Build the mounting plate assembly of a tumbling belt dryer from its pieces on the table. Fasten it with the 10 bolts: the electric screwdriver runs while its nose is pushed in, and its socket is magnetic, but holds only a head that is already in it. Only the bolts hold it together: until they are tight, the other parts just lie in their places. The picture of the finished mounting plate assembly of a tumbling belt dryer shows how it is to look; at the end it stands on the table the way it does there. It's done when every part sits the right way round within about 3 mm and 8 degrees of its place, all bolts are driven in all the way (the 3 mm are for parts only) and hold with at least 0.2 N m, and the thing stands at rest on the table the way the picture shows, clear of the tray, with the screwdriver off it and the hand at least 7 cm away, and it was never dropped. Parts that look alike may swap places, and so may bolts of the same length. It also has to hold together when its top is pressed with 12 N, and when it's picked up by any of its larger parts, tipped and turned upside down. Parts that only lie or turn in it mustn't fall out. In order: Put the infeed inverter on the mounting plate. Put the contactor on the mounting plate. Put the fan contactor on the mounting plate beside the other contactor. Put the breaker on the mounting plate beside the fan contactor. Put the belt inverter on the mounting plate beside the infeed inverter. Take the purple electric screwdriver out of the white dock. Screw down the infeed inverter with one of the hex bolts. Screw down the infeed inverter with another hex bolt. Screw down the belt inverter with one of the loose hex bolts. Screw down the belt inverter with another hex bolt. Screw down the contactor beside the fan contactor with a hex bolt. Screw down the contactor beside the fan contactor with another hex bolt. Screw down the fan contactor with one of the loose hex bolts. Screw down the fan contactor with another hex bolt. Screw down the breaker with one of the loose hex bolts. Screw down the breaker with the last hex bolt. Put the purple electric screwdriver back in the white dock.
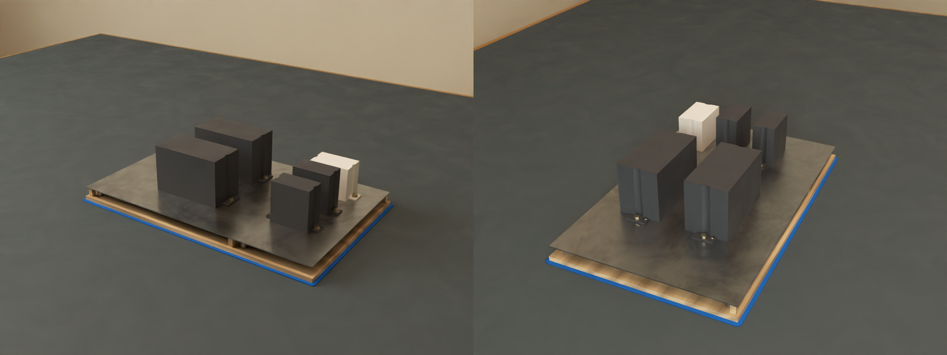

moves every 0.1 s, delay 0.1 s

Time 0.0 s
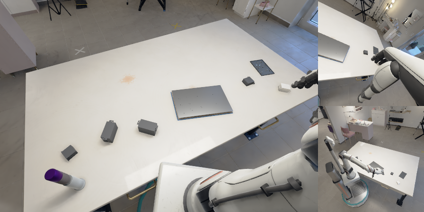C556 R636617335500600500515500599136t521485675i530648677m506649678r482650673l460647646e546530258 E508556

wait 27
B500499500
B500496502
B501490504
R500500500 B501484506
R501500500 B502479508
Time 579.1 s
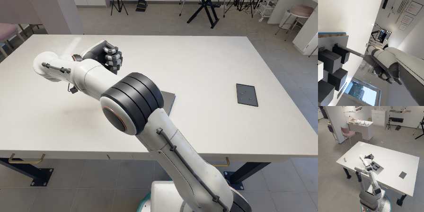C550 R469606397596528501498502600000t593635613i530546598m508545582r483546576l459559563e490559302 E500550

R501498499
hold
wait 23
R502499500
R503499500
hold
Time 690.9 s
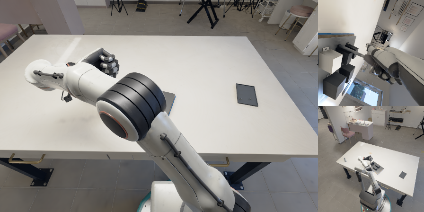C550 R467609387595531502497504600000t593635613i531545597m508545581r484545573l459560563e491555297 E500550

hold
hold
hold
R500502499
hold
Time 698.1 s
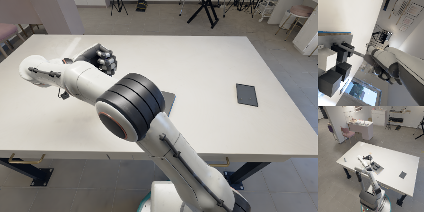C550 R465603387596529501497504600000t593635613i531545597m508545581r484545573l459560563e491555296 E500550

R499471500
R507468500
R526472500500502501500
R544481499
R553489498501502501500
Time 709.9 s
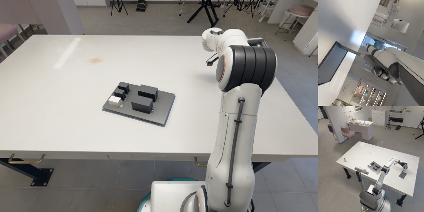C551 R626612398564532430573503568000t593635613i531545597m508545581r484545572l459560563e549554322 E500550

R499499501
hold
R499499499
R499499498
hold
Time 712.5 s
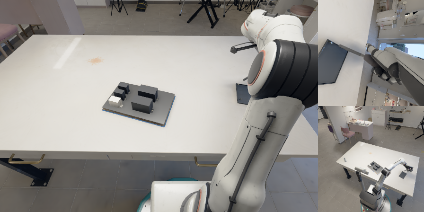C551 R640617388540574446569514571000t593635613i531545597m508545581r484545572l459560563e557541302 E500550

R516530491516499520500
R513531492516499519500
R510530493515499517500
R508531494514499516500
R507529495512500515500
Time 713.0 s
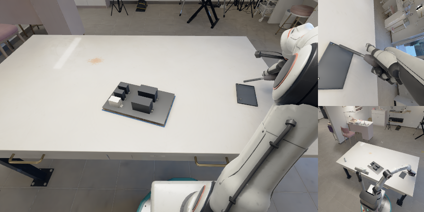C550 R646635385511594467561520577000t593635613i531546597m508545581r484545572l459560563e565541296 E500550

R505524497510500512500
R502517499507500507500
R499510500505500503500
R498505500
hold
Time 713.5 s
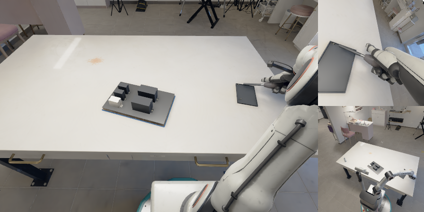C550 R647647385494598480557520580000t592635613i531546597m508545581r484545572l459560563e572543296 E500550

hold
R499498499
hold
R499498500500500500500
hold
hold
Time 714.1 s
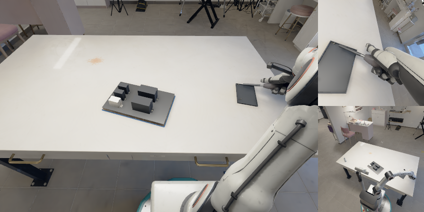C550 R647648385494598481557519580000t592635613i531546597m508545581r484545572l459560563e572543295 E500550

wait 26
R499499500
R497501501501500501500
R496503502
R496503502
R497502502
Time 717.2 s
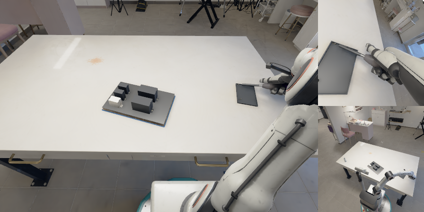C550 R646650386493598481557520580000t592635613i531546597m508545581r484545572l459560563e572543296 E500550

R497502503
R497502503
R497502502
R498502501
R497501501
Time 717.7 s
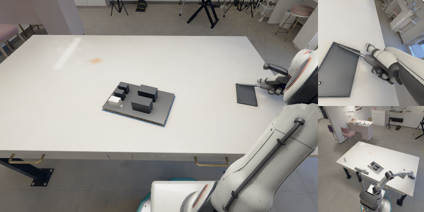C550 R645651388492598482556519581000t593635613i531545596m508545581r484545572l459560563e572543297 E500550

hold
hold
hold
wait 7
R498500499
R497500499
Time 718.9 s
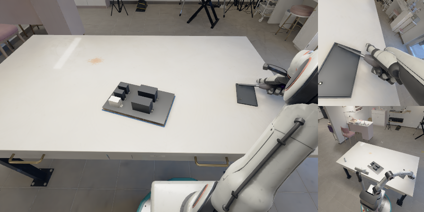C550 R644652388492598483556519581000t593635613i531545596m508545581r484545572l459560563e572543297 E500550

R497500497
R497500494
R498500494
R498500497
R498501499
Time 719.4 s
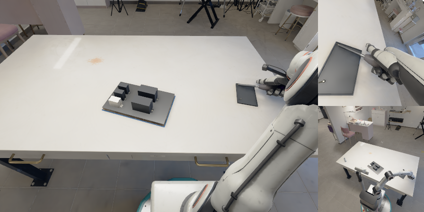C550 R643652386492598483557519580000t593635613i531545596m508545581r484545572l459560563e571542296 E500550

R498501500
hold
R498501501
R498501502
R498501502
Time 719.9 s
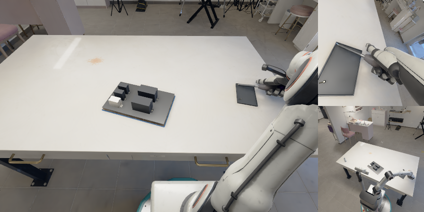C550 R643652387491598483557519580000t593635613i531545596m508545581r484545572l459560563e571543296 E500550

R498501502
R498502503
hold
R498501502
hold
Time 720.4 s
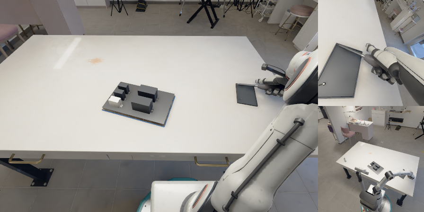C550 R643652388491598484556519580000t593635613i531545596m508545581r484545572l459560563e572543297 E500550

hold
hold
hold
hold
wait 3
R499498500
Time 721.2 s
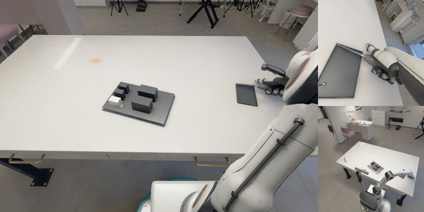C550 R642652388491598484556519581000t593635613i531545596m508545581r484545572l459560563e572543297 E500550

R499495499
R500491498
R502487497i500500495
R506487494
R509492490
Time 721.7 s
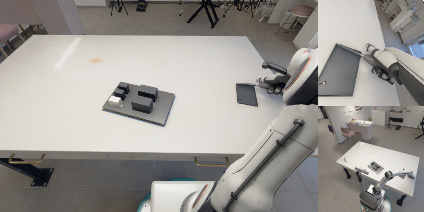C550 R644649386493598482557519580000t593635613i531545596m508545581r484545572l459560563e571542296 E500550

R509496490
R506497492
R503497496
hold
hold
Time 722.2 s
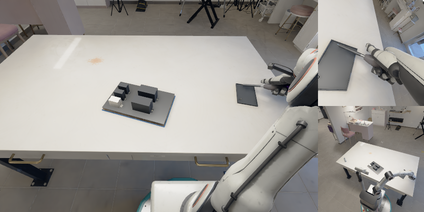C550 R647648383493598482557519580000t593635613i531545596m508545581r484545572l459560563e571542295 E500550

hold
hold
hold
hold
hold
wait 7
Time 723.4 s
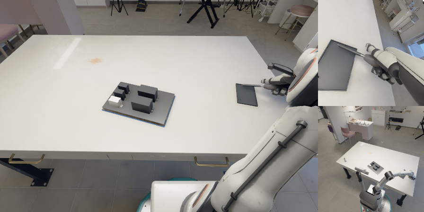C550 R647648383493598481557519580000t593635613i531545596m508545581r484545572l459560563e571542295 E500550

hold
hold
hold
hold
hold
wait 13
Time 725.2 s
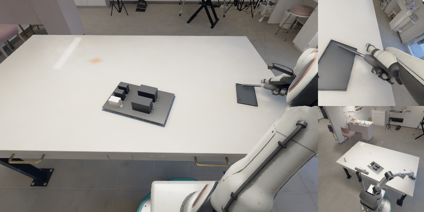C550 R647648383493598481557519580000t593635613i531546596m508545581r484545572l459560563e571542295 E500550

hold
R500495499
R499492499
R493488497501502502500
R485487493501504505500
R474489488502507509500
R463493484502509512500
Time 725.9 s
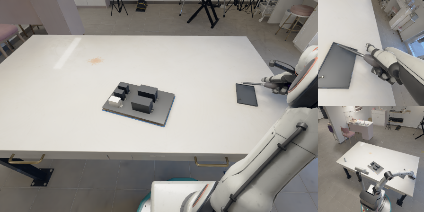C550 R644645382489598482559521578000t593635613i531545596m508545581r484545572l459560563e569541292 E500550

R455495481502511514500
R452495480501512515500
R452495481500512516500
R452494482499511516500
R451493483498511515500
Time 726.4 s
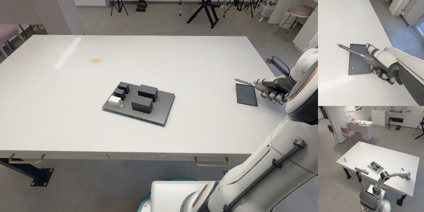C550 R620642373463592490567534566000t592635613i531546596m508545581r484545572l459560563e560535282 E500550

R450493484497511515500
R450492484497511515500
R450490484496510515500
R450488485495510514500
R449488486494510514500
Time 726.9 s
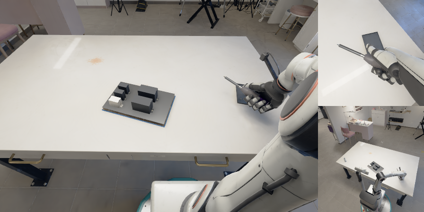C550 R589637364437578498568556548000t592635613i531546596m508545581r484545572l459560563e548531270 E500550

R449486487494510514500
R451485488494510514500
R452484488493509513500
R452483489492509513500
R452482489491509513500
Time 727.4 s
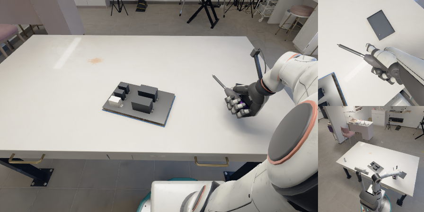C550 R561629358421561505560575528000t592635613i531546596m508545581r484545572l459560563e539530258 E500550

R453481489490509513500
R452479490490509513500
R452479491489508512500
R452477492488508512500
R453476494487508512500r499502497
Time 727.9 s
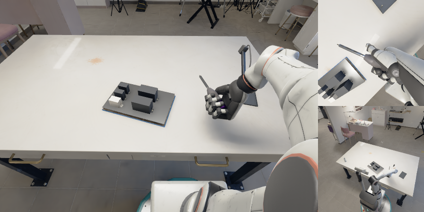C550 R538619353412545512546589505000t592635613i531546596m508545581r484545572l459560563e536531250 E500550

R453474495486508512500
R453473497485508512500
R453473499484508511500
R452473501482508511500
R453473503480507511500
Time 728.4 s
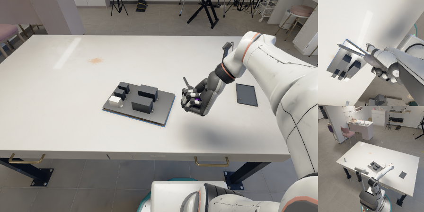C550 R512605352407531518526593474000t592636613i531546596m508545581r483545572l459560563e537532246 E500550

R454474505479507510500
R454475507478506509500
R453476509476506509500
R454479513475505508500
R454482515475505507500
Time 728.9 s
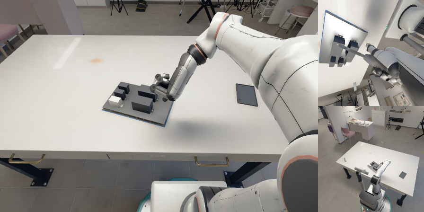C550 R486592355405523522504577436000t592636613i531545596m508545581r483545572l459560563e541530256 E500550

R454486517474504505500
R456490519473502504500
R457496521473501503500
R457502522474501503500
R459509520476501502500
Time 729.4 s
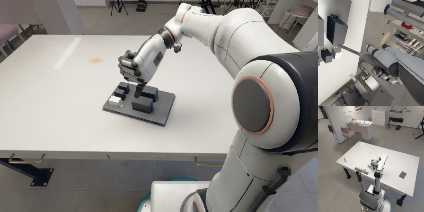C550 R462586364405526516495537407000t592635613i531545596m508545581r483545572l459560563e538533283 E500550

R463515518479500501500
R473520512486500500500
R482523507493500500500
R490521503498501501500
R494520502499501501500
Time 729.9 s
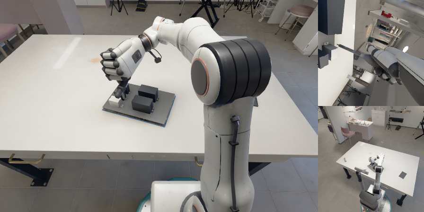C551 R444596372405530505496505400000t592635613i531545596m508545581r483545572l459560563e530542305 E500550

R497516501
R498513500
R498508500
R499505500
hold
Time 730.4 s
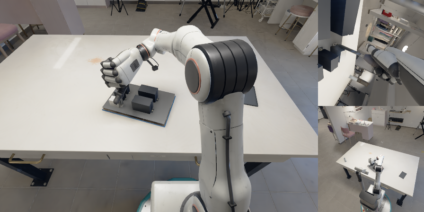C550 R442604373404528506495504400000t592635613i531545596m508545581r483545572l459560563e529544308 E500550

R502499499500500498500
hold
R501498499
hold
hold
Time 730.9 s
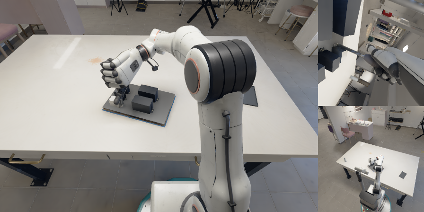C550 R442604373405529506495504400000t592635613i531545596m508545581r483545572l459560563e529544308 E500550

hold
hold
hold
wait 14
R499499499
R498499500
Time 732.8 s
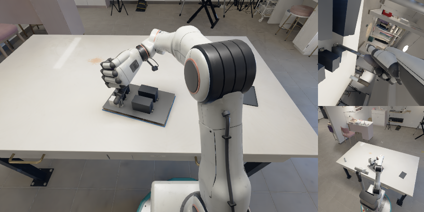C550 R441604373405529506495504400000t592635613i531545596m508545581r483545572l459560563e529544308 E500550

R498500500
hold
R500500498
R501500498
R501500499
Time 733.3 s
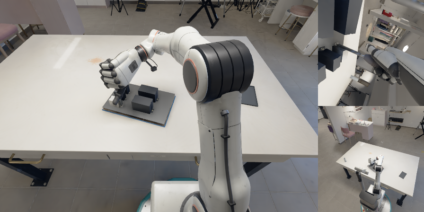C550 R440605373405529506495504400000t592635613i531545596m508545581r483545572l459560563e528545309 E500550

hold
R502499499
R502500499
hold
R501500499
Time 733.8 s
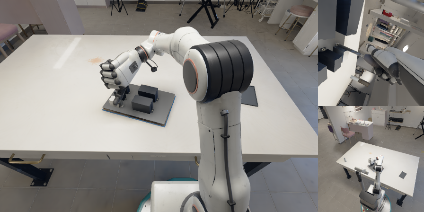C550 R441606373405529506495504400000t592635613i531545596m508545581r483545572l459560563e528545309 E500550

hold
R501500499
hold
R501500499
hold
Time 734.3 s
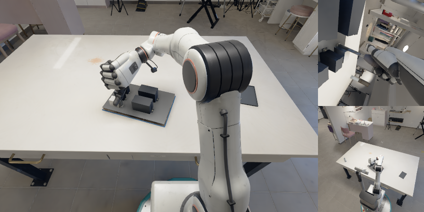C550 R440607373405529506495504400000t592635613i531545596m508545581r483545572l459560563e528545309 E500550

hold
R501500499
hold
R501498499
hold
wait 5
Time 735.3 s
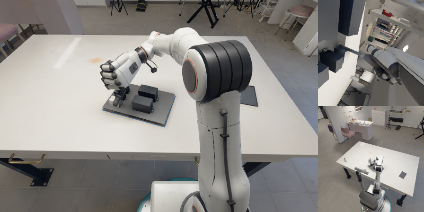C550 R440607373405529506495504400000t592635613i531545596m508545581r483545572l459560563e528545309 E500550

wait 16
R501500499
R501502499
R501503499
R500504499
R500502499
hold
R500502499
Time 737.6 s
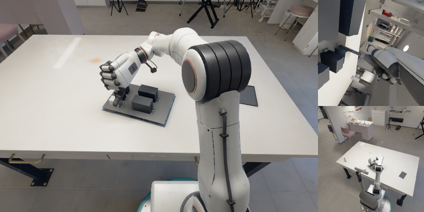C550 R440608373405530506495504400000t592636613i530545596m508545581r483545572l459560563e528545310 E500550

hold
hold
R501502499
hold
hold
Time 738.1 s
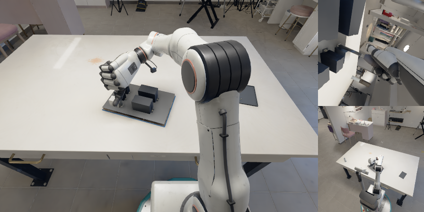C550 R440608373405531506495504400000t592636613i530545596m508545580r483545572l459560563e528545310 E500550

R501502499
R501503499
hold
R501502499
hold
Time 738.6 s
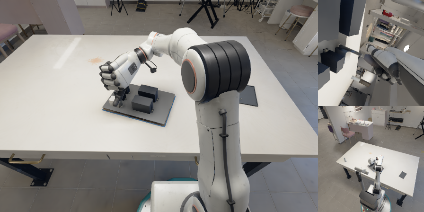C550 R440608373405531506495504400000t592636613i530545596m508545580r483545572l459560563e528545310 E500550

R501502499
R501503499
hold
hold
hold
